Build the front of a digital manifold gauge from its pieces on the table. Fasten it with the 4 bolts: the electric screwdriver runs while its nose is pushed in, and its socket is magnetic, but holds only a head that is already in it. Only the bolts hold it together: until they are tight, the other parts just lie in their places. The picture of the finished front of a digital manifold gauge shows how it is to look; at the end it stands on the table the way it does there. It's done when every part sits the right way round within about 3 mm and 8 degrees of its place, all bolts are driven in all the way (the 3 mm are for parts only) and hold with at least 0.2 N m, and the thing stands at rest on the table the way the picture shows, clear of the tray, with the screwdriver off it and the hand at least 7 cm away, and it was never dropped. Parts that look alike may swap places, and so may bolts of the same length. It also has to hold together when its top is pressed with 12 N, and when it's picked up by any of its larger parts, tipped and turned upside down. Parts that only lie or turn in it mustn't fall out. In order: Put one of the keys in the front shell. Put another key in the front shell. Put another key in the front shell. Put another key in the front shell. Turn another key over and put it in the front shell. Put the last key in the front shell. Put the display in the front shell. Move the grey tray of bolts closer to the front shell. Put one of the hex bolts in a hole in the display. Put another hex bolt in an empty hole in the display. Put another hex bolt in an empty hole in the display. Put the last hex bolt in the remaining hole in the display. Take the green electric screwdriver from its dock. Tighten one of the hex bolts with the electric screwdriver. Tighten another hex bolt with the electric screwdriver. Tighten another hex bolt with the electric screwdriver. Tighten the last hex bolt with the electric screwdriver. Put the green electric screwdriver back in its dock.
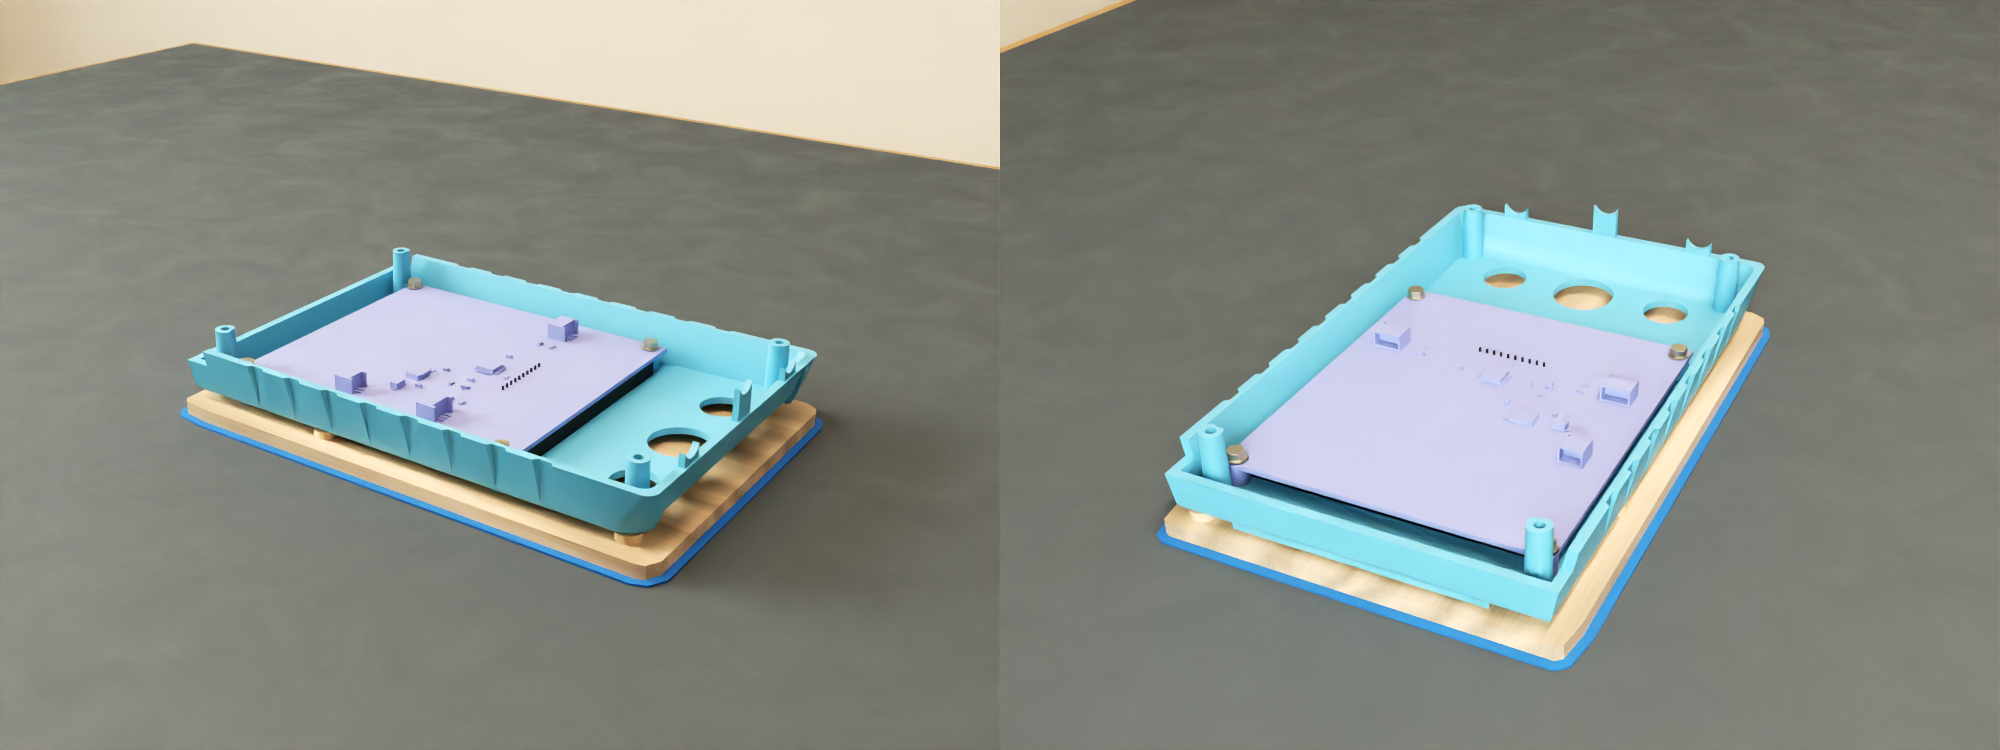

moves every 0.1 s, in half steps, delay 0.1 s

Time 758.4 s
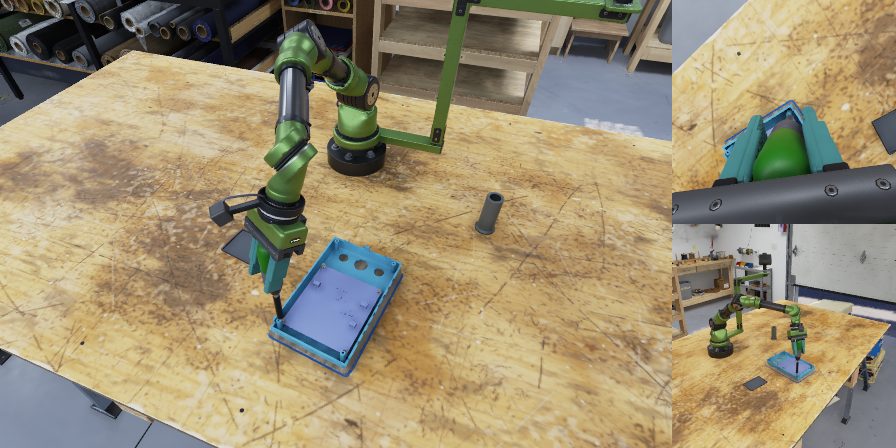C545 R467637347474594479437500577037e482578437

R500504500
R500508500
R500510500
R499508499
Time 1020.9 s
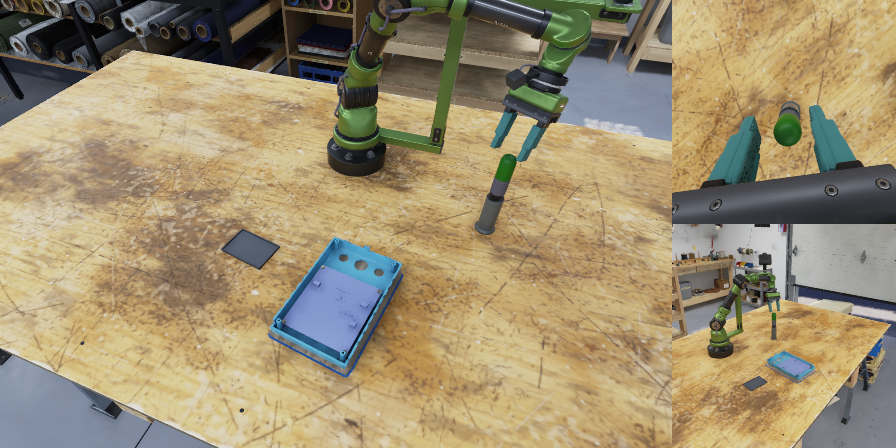C545 R584625416474594479437500578050e525561452

hold
hold
hold
hold
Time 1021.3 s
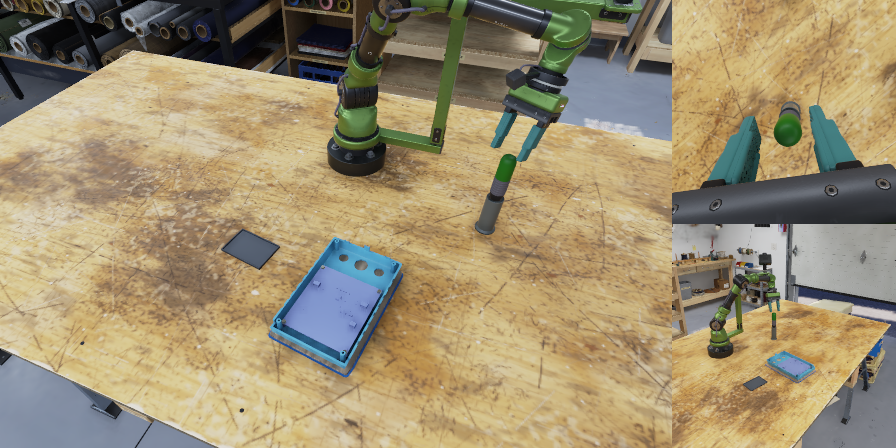C545 R584625416474594479437500578050e525561452

hold
hold
hold
hold
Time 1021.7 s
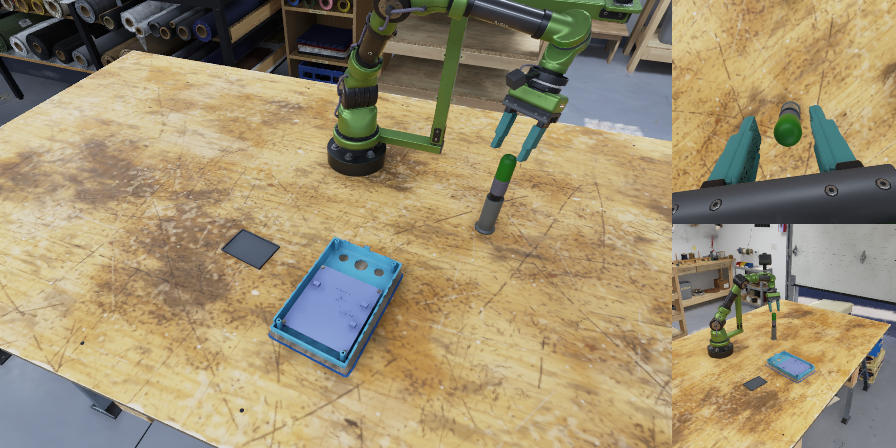C545 R584625416474594479437500578050e525561452

done
